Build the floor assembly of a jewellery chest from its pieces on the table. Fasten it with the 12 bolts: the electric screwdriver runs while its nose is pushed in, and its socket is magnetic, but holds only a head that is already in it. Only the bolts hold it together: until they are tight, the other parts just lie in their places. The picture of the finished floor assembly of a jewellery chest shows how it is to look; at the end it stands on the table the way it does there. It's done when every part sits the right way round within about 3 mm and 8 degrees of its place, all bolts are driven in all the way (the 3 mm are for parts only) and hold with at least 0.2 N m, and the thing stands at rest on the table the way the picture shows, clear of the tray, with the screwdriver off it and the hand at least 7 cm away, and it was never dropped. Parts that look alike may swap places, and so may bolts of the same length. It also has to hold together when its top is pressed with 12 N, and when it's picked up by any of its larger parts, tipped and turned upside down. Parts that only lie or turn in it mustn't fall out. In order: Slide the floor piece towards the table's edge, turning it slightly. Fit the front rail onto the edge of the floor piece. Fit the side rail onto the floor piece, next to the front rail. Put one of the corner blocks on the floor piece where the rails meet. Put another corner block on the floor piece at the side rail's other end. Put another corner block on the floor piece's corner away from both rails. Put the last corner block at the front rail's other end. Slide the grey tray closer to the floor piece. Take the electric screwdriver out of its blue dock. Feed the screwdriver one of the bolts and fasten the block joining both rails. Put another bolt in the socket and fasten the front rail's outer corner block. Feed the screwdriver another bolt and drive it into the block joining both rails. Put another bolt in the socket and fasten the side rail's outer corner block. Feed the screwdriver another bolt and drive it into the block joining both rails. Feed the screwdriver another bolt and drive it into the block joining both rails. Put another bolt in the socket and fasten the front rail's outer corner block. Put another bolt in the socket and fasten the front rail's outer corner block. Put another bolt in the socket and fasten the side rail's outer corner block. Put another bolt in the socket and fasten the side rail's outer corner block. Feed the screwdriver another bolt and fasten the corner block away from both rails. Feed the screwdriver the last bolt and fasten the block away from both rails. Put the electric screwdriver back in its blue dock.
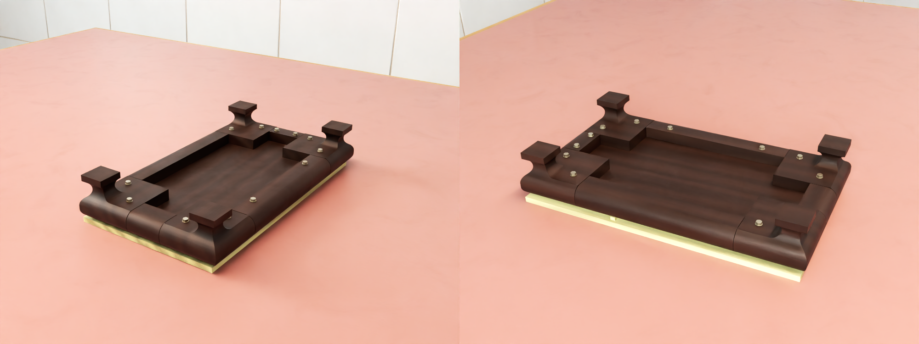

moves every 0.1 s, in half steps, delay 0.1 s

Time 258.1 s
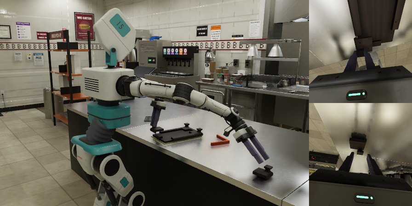C513 R636641541548571449573500568052e539562554 L501640676477596486550499413027e459568733

R512520486e508512511 L499524497
R513524484 L499528497
R513524484 L500526500
R514518487 L503520499
R510514489 L504514497
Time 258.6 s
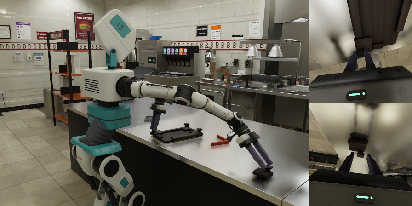C513 R639647537548571448573500568052e541564557 L501646676477596486550500414027e459572732

R505510494500500500460 L505506498
R504504497500500500460 L505502498
R501502498500500500460 L505502498
R500500500
L503504499
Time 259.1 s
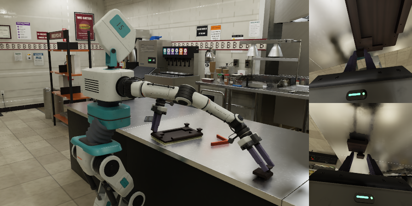C513 R641649536548571448573500568043e542565560 L502648676477596487550500414027e460573731

R500500500500500500468
hold
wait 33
R499496502
R498486504500502500500 L502502501
R491480509500506500500 L502502501500500500516
